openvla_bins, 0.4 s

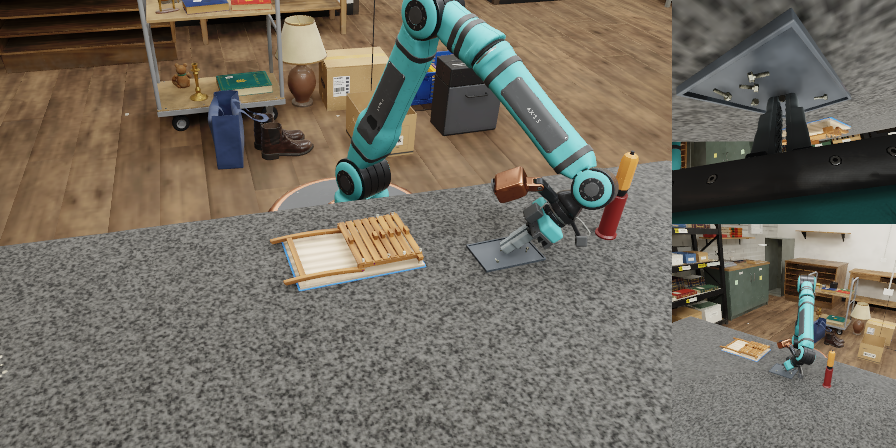R 386 49 1363, -68 55 48, -9 58 -81, 6. Base. Camera 855, 0 -81 -58

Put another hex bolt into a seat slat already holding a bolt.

123 112 119 126 134 126 0 128 128 128
